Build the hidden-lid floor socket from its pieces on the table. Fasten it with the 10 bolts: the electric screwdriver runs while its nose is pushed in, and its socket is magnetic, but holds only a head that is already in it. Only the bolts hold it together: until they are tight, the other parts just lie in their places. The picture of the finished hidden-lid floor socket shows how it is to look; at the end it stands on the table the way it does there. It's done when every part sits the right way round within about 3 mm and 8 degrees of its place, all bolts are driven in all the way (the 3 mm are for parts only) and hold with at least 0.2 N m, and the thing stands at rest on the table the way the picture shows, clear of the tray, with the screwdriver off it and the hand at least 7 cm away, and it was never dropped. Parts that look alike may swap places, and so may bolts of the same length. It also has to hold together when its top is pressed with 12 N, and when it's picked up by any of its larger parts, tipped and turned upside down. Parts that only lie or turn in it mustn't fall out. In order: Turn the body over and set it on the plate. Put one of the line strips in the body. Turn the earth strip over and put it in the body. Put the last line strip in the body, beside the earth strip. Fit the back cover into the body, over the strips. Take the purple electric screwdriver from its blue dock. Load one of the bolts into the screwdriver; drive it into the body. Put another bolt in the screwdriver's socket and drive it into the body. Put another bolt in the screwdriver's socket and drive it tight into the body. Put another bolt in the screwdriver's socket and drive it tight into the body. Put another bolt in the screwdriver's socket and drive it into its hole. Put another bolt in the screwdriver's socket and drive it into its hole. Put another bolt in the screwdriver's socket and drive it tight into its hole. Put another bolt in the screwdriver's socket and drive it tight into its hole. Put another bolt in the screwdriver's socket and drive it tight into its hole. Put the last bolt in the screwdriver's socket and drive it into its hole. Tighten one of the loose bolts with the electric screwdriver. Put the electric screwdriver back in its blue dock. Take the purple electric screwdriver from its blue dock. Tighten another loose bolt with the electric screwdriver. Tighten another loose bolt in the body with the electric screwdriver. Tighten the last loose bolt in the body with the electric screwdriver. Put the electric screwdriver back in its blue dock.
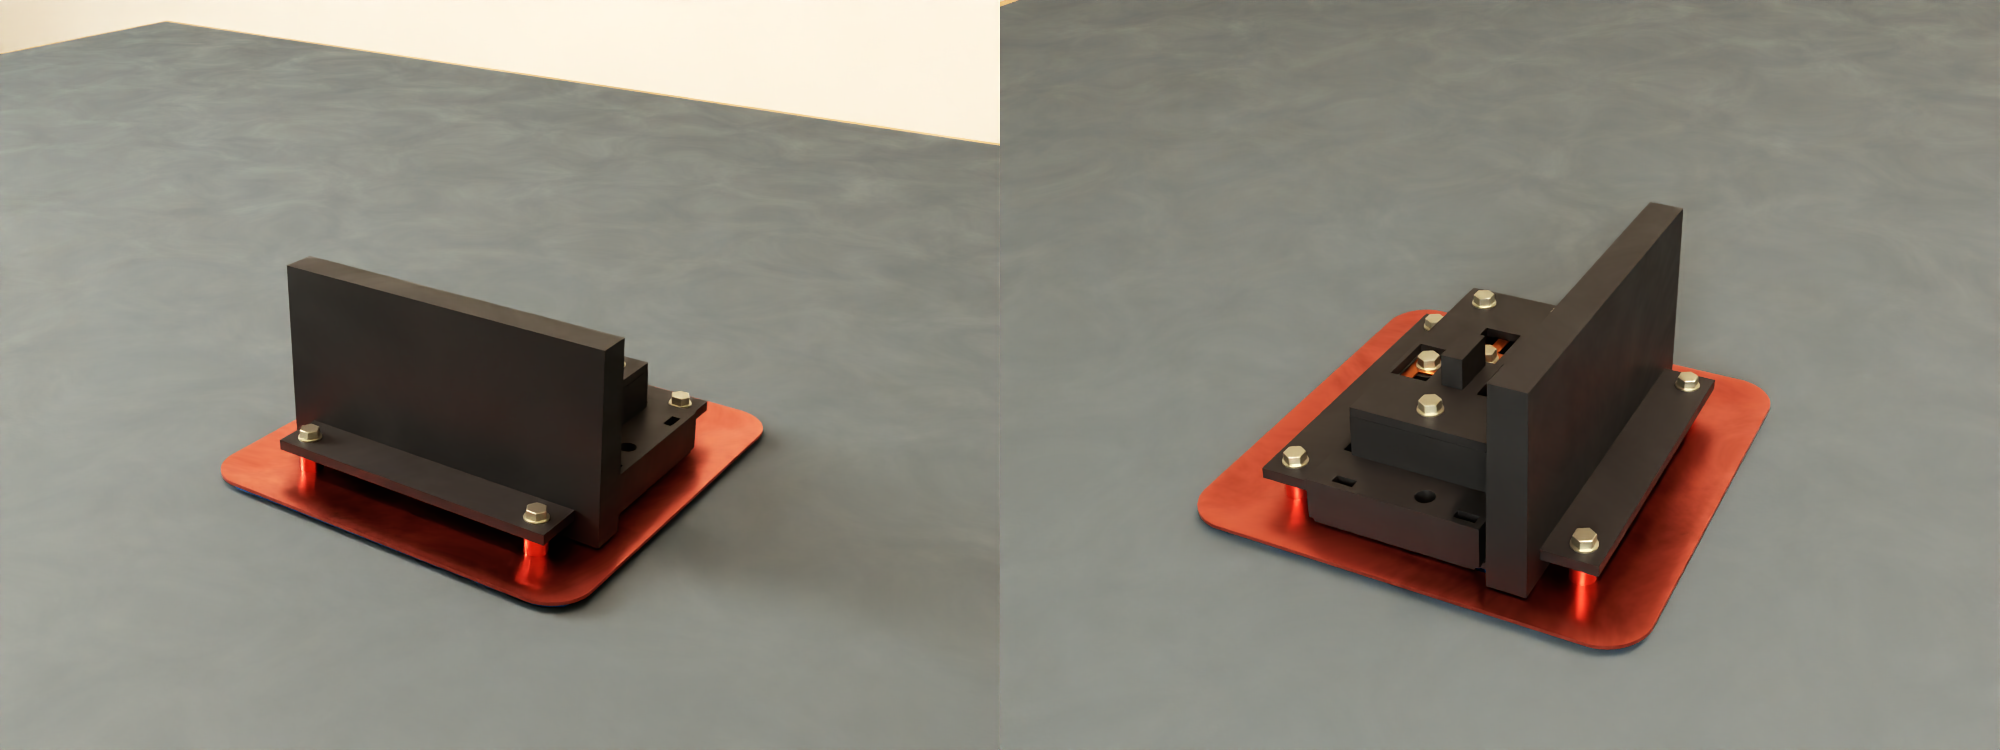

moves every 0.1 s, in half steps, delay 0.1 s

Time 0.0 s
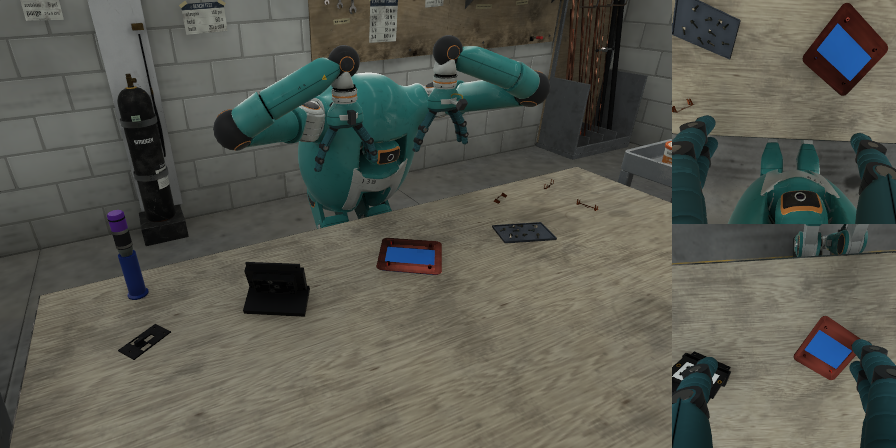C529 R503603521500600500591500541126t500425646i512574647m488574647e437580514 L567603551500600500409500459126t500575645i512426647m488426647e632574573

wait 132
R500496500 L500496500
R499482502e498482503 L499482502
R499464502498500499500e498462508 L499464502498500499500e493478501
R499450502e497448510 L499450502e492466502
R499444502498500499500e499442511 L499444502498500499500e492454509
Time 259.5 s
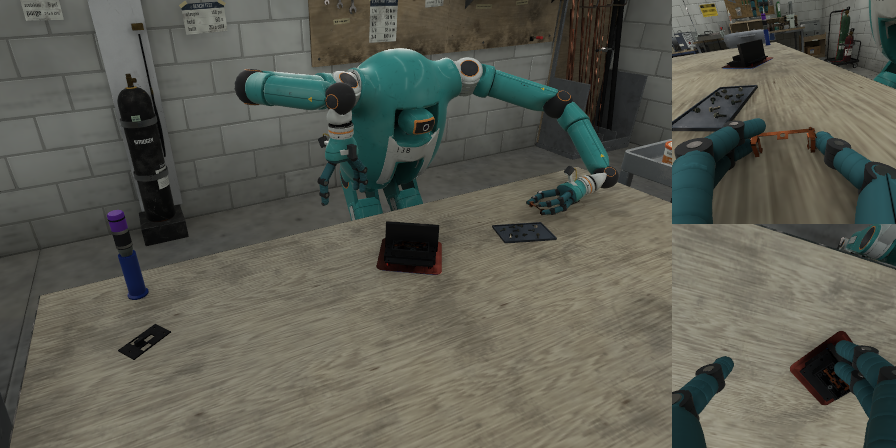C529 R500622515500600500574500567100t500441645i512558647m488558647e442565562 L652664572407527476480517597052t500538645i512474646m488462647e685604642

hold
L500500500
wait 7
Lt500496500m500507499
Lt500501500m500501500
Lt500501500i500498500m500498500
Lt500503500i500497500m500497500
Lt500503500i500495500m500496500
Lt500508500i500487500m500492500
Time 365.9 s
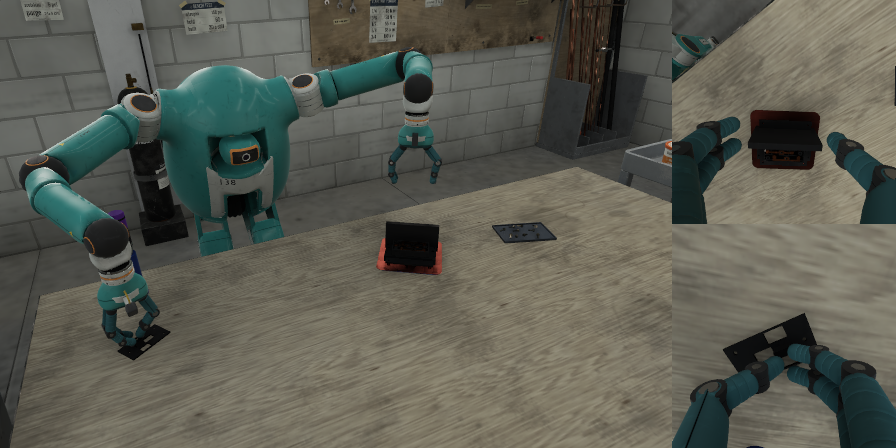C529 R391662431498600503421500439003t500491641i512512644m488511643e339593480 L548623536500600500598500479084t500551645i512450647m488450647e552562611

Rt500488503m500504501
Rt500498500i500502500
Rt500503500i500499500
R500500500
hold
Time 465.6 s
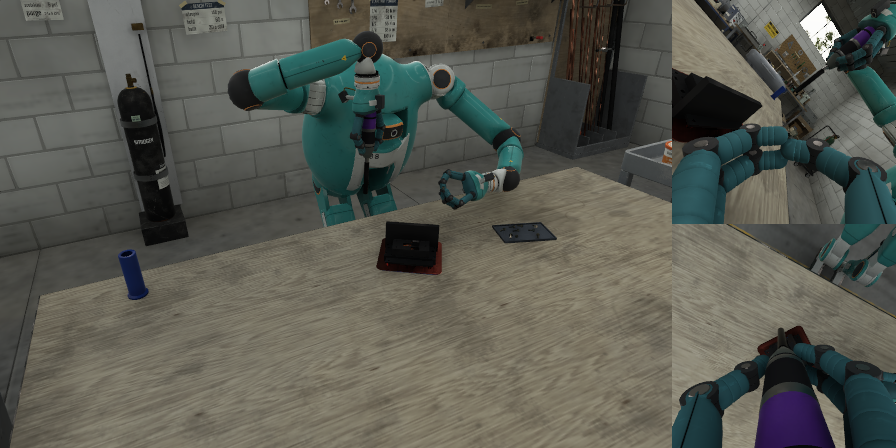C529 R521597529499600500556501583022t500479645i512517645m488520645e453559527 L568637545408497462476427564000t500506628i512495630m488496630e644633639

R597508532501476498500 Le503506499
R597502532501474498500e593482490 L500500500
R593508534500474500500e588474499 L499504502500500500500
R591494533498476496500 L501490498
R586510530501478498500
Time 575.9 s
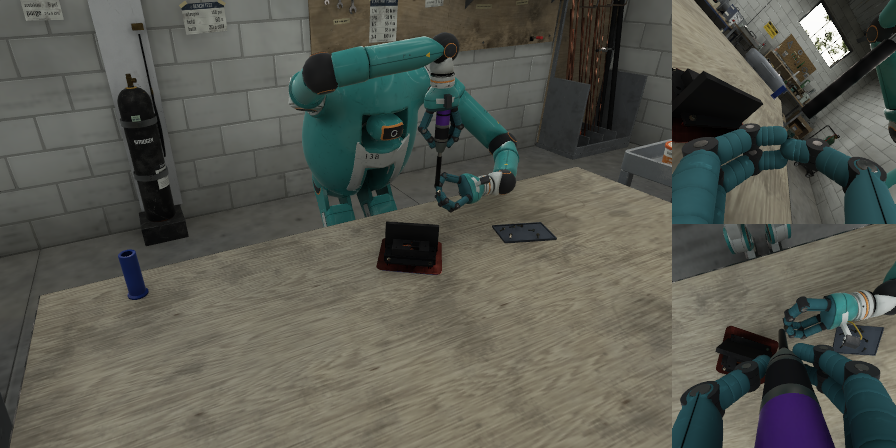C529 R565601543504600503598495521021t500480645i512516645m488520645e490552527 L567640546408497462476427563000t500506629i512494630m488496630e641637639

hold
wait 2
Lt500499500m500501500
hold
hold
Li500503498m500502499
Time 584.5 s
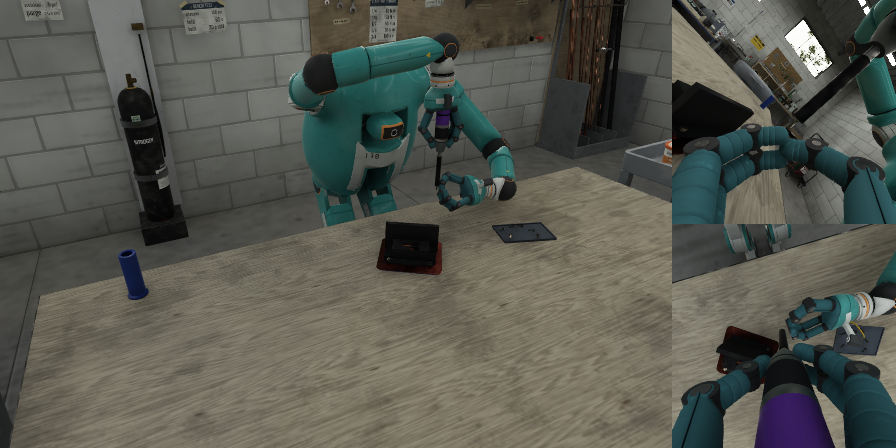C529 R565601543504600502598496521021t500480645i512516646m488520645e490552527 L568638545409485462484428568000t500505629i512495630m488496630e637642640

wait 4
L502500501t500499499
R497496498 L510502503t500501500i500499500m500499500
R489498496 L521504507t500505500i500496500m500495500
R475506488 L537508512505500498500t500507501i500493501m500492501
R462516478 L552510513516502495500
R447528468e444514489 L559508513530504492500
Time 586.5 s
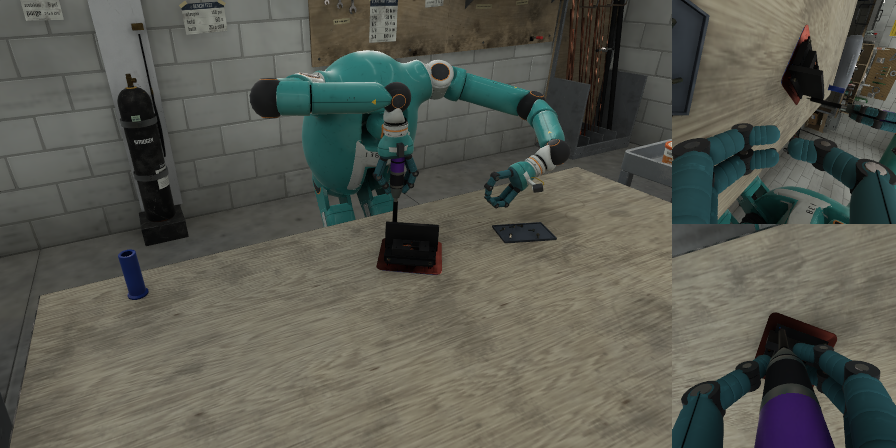C529 R534626526503600503598497521021t500480645i512516646m488520645e458565524 L603643545416550477459415467007t500512630i512488631m488488631e658600632

L552506486558472471500
L551506487554468469500
R500498500 L548506488552464465500
L547508490550462464500
L547508490546460464500
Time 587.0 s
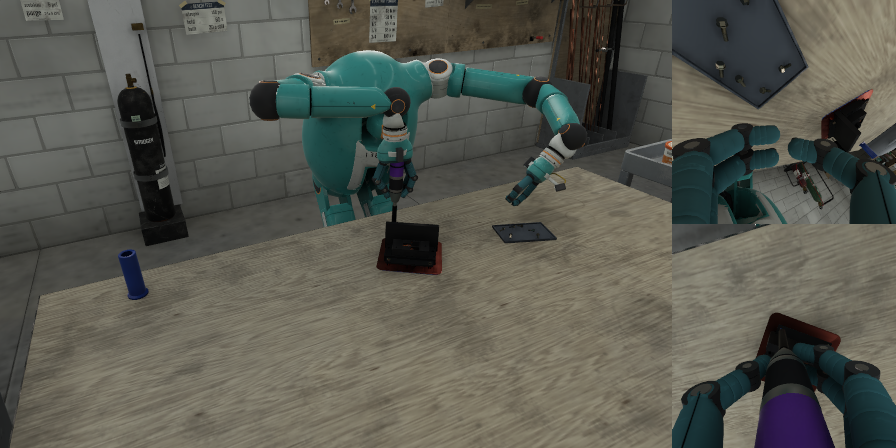C529 R534628526503600503598497521021t500480645i512516646m488520645e458566524 L618646542439579492457459419007t500512630i512488631m488488631e657587620

L547510485541456461500
L541514484535458462500
L530522487530464467500
L521526491523470472500
L511526497513482482500
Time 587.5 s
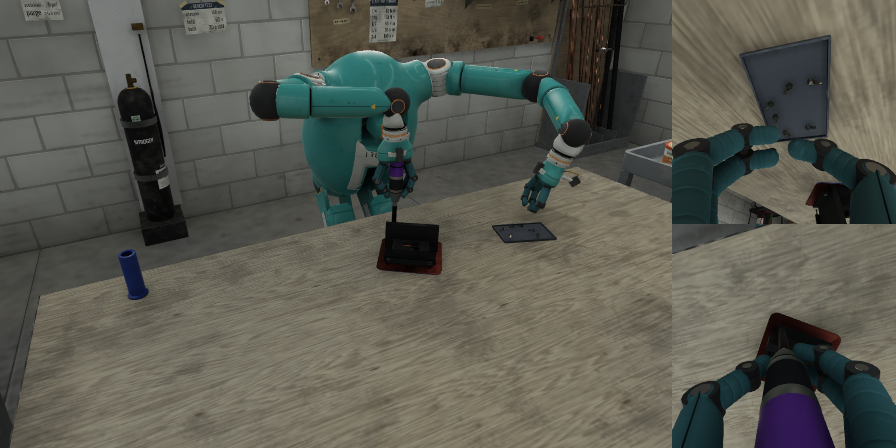C529 R534628526503600503598497521021t500480645i512516646m488520645e458566524 L631651539469595508487504401007t500512630i512488631m488488631e651581608

L503522499505492491500
L500516500502496497500
hold
hold
hold
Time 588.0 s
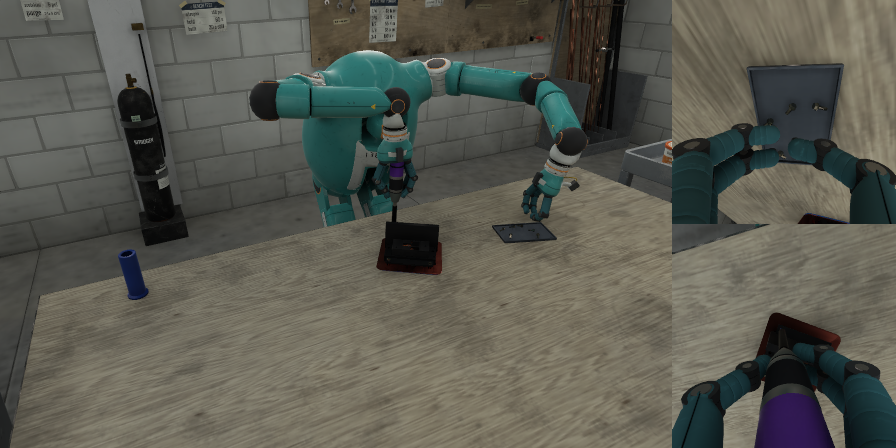C529 R534628526503600503598497521021t500480645i512516646m488520645e458566524 L632656538477597511497511401007t500512630i512488631m488488631e649582605

hold
hold
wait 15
R499500502
R499502502
R497504501
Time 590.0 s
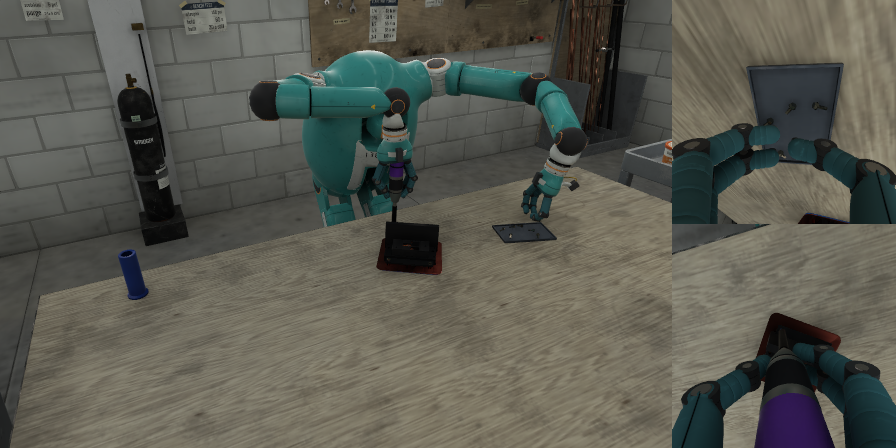C529 R534628526503600503598497521021t500480645i512516646m488520645e458566524 L632656538477597511497511401007t500512630i512488631m488488631e649582605

R499504502
R500504500
R500504500
R498504499
R500498500
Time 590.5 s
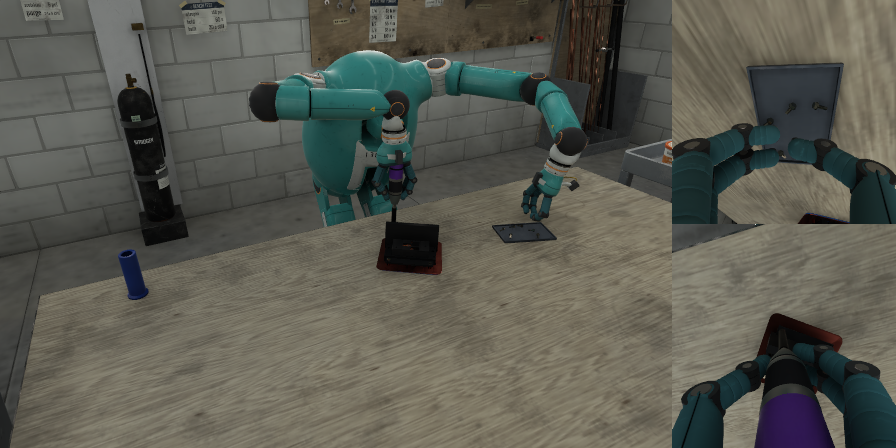C529 R534629526503600503598497521021t500480645i512516646m488520645e458567524 L632655538477597511497511401007t500512630i512488631m488488631e649582605

hold
hold
hold
hold
hold
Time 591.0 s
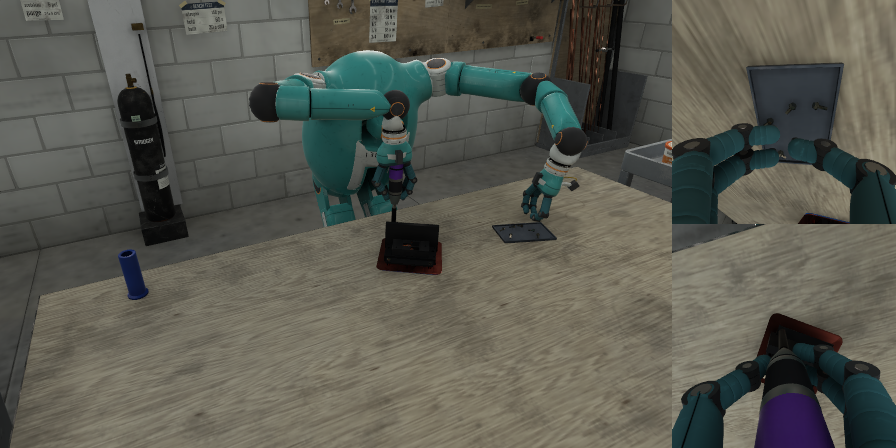C529 R534629526503600503598497521021t500480645i512516646m488520645e458567524 L632656538477597511497511401007t500512630i512488631m488488631e649582605

hold
hold
hold
R498500499
R498502499
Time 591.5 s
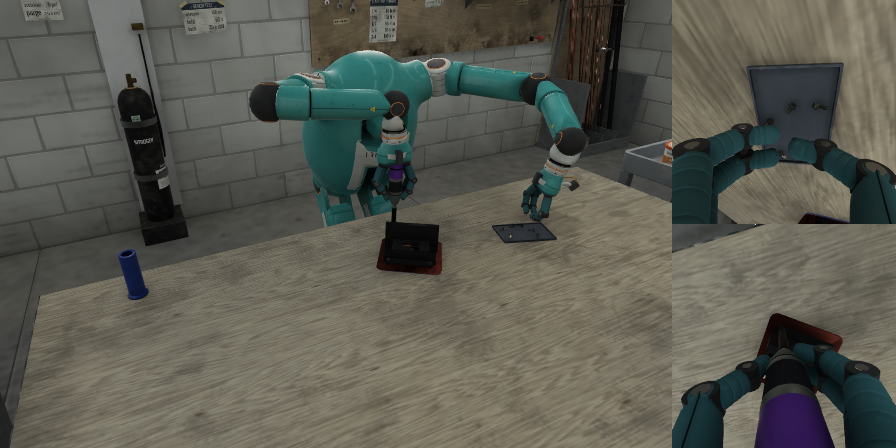C529 R534629526503600503598497521021t500480645i512516646m488520645e458567524 L632656538477597511497511401007t500512630i512488631m488488631e649582605

R498502499
hold
R503496499
R504496500
R503496502
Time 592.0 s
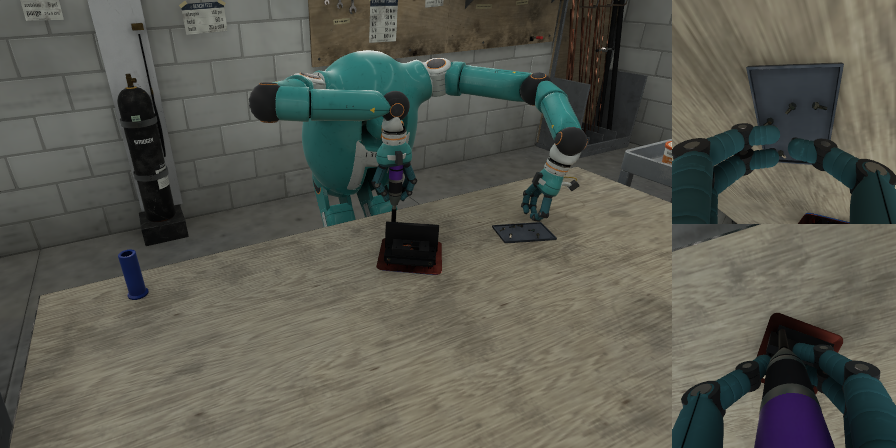C529 R534630525503600503598497521021t500480645i512516646m488520645e458567524 L632655538477597511497511401007t500512630i512488631m488488631e649582605

R502498504
hold
R499498502
R496498502i500481492
hold
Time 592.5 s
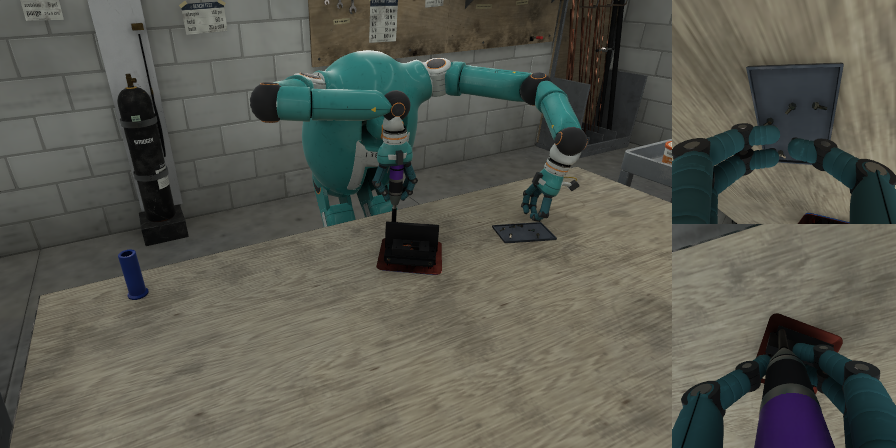C529 R534630526502600502598497521021t500480645i512516646m488520645e458567524 L632656538477597511497511401007t500512630i512488631m488488631e649582605

R497498501
R498498499
R501498498
hold
hold
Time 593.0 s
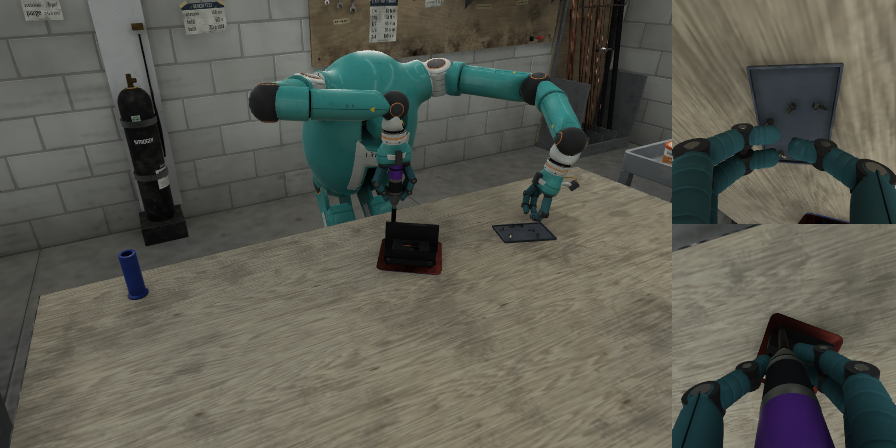C529 R534630526503600502598497521021t500480645i512516646m488520645e458567524 L632656538477597511497511401007t500512630i512488631m488488631e649582605

hold
hold
hold
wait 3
R500500500
R499502502
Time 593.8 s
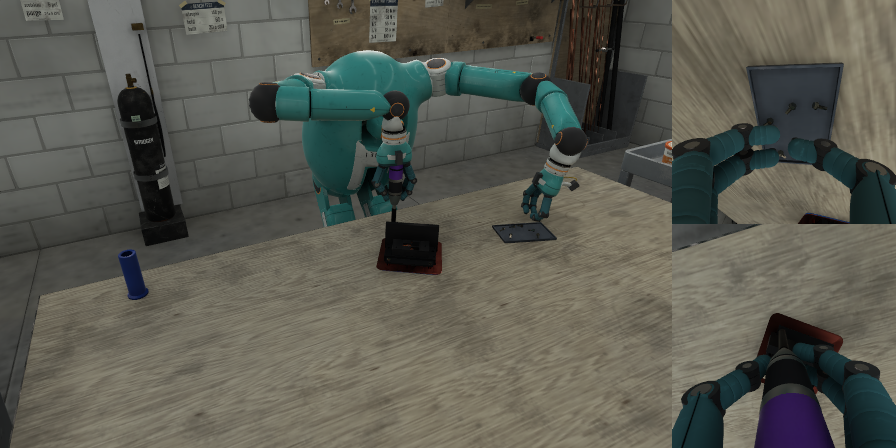C529 R534630526503600502598497521021t500480645i512516646m488520645e458567524 L632656538477597511497511401007t500512630i512488631m488488631e649582605

R499504502
R500506500
R500506500
R500504500
R500502500
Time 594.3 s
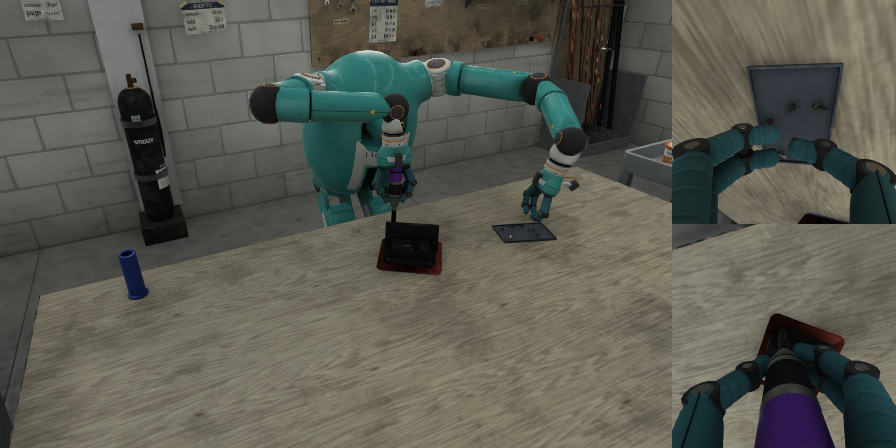C529 R534631526503600502598497521021t500480645i512516646m488520645e458568524 L632655538477597511497511401007t500512630i512488631m488488631e649582605

R500498500
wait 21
R500502500
R500508500
R500512500m500474488
R500512500
hold
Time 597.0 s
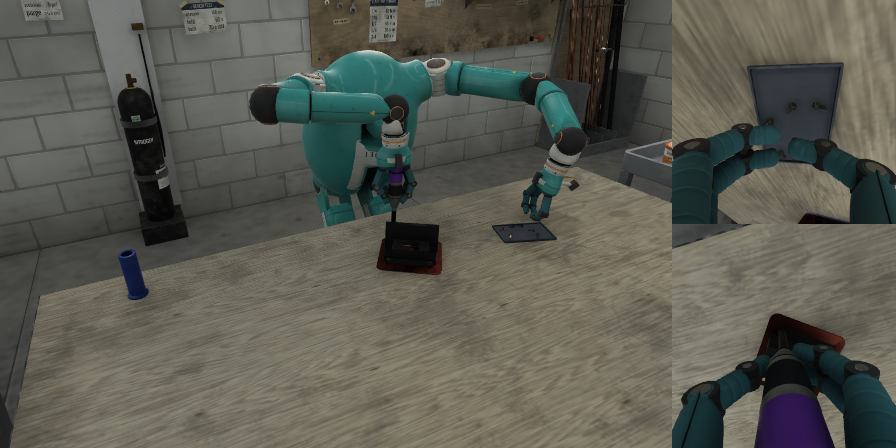C529 R534632526503600502598497521021t500480645i512516646m488520645e458568524 L632655538477597511497511401007t500512630i512488631m488488631e649582605

hold
hold
hold
Re497526498
R500510500
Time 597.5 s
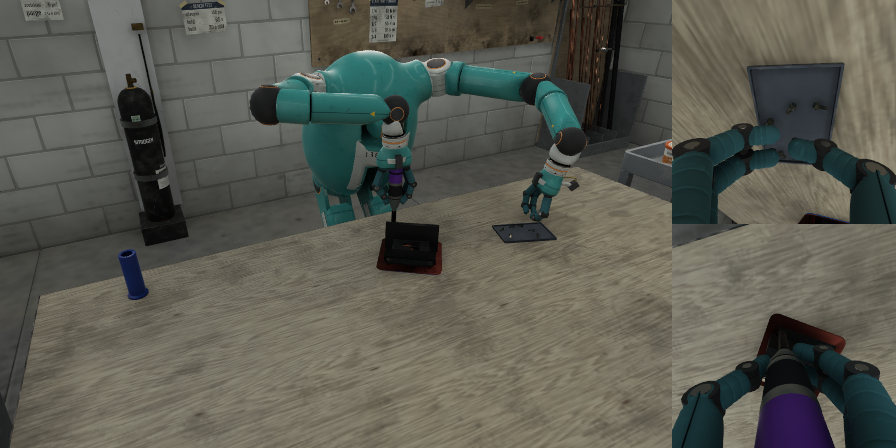C529 R534632526503600502598497521021t500480645i512516646m488520645e458568524 L632656538477597511497511401007t500512630i512488631m488488631e649582605

L500506500
R500510500 L500512500500498500500
L501522498500494500500
R500510500 L499534497500492500500
L498540499500492500500
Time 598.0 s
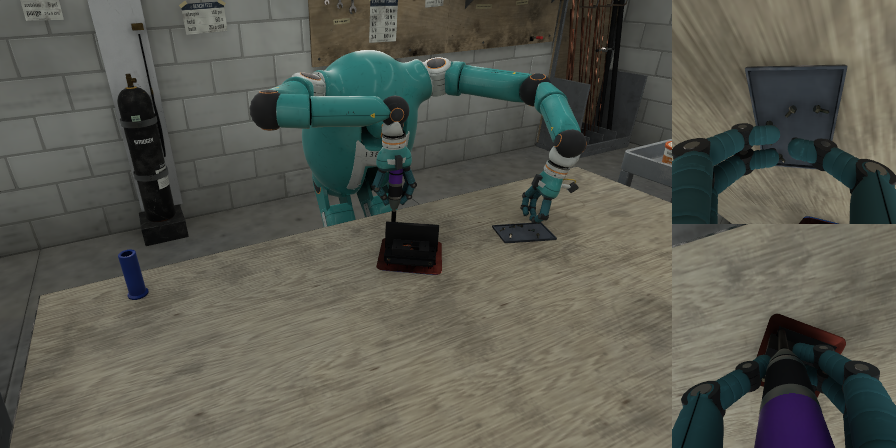C529 R534633526503600502598497521021t500480645i512516646m488520645e458571524 L632658538476597511499511401007t500512630i512488631m488488631e648583604

R500510500 L498536499500494500500
R500512500 L498528499500496500500
L500520500
L500512500
L501508498
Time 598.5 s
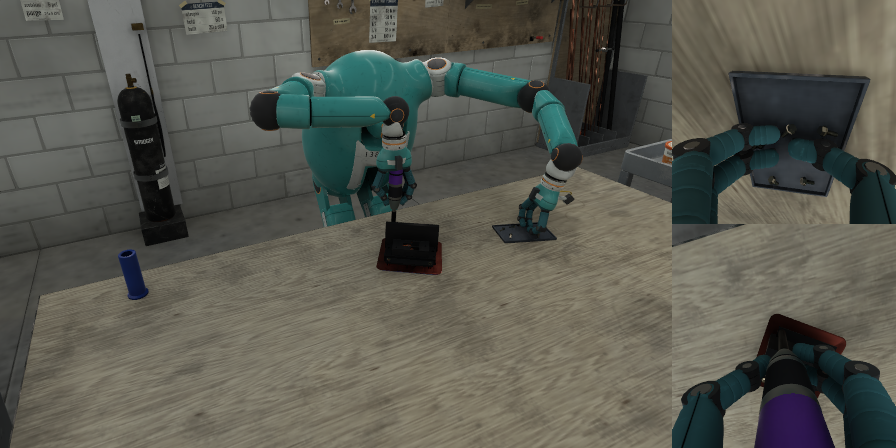C529 R534633526503600502598497521021t500480645i512516646m488520645e458572524 L632667538476596510504511401007t500512630i512488631m488488631e647588604

hold
hold
R500512500 L503506499t500501500
Lt500498500i500501501m500502500
Lt500495501i500504501m500506500
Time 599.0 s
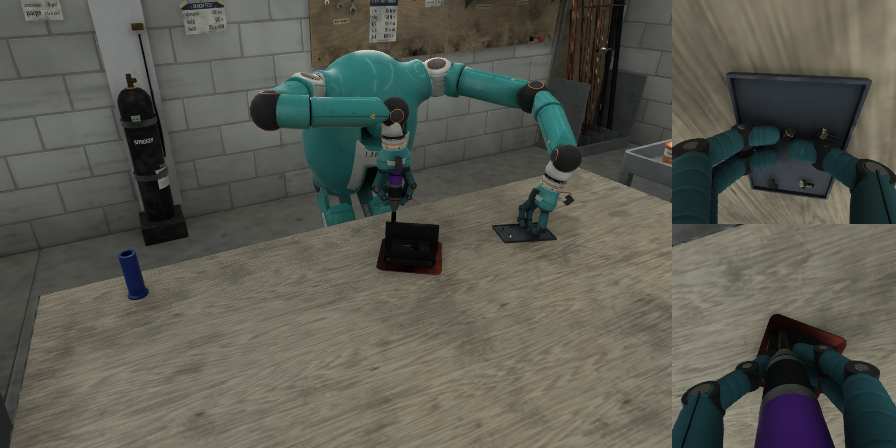C529 R534633526503600502598497521021t500480645i512516646m488520645e458572524 L632667538476597510504511401006t500512629i512488630m488488631e647588604

hold
Lt500496500i500504501m500506499
Lt500497500i500504501
R500512500 Li500504501
Lt500500499i500500501
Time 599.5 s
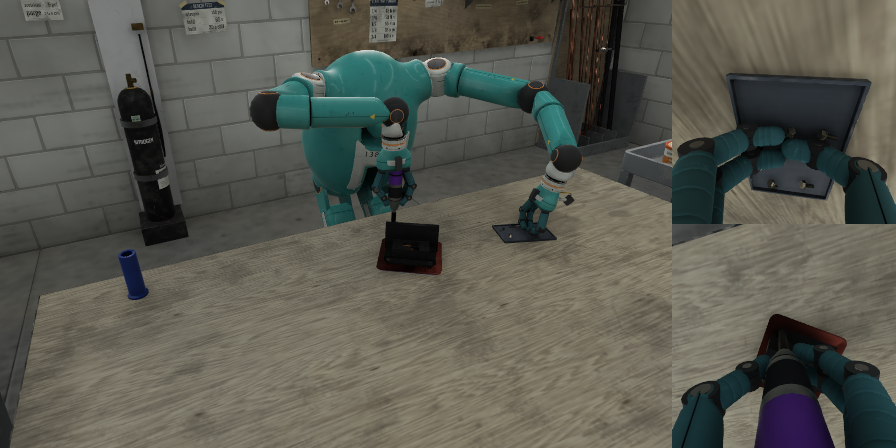C529 R534634526503600502598497521021t500480645i512516646m488520645e458572523 L632667538476597510504511401000t500507629i512493629m488495631e647588604

L501504498t500497497i500502499m500503498
L501502498t500495496i500504498m500505497
L501494498t500495496
L503484499t500497499i500502500m500503499
L502472501t500499500i500501500m500501500
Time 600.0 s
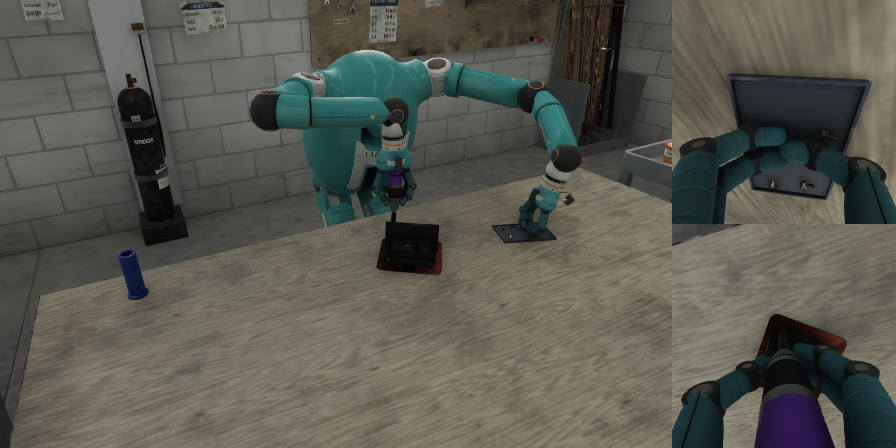C529 R534634526503600502598497521021t500480645i512516646m488520645e458572523 L632667538476597510504511401000t500505628i512494629m488497629e647588604

L502462501
L502464501t500498499
L500474500m500502499
L498488499
R500512500 L498496499
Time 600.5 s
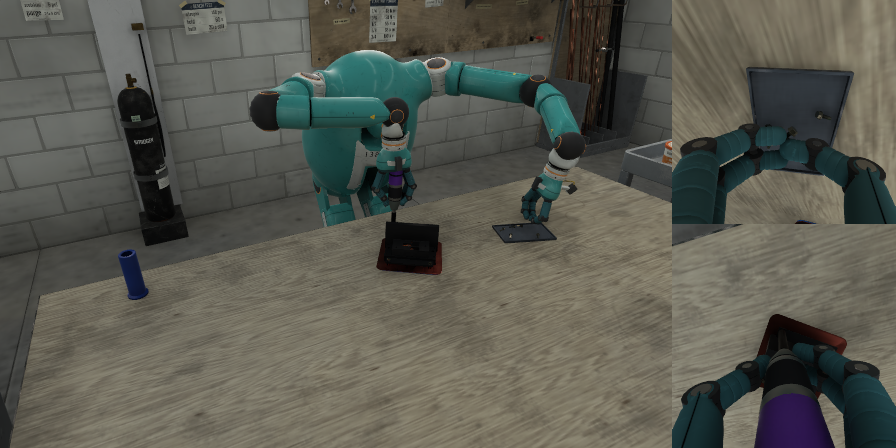C529 R534634526503600502598497521021t500480645i512516646m488520645e458572523 L632659539476597510504511401000t500505628i512494630m488497630e649583605

hold
hold
hold
hold
hold
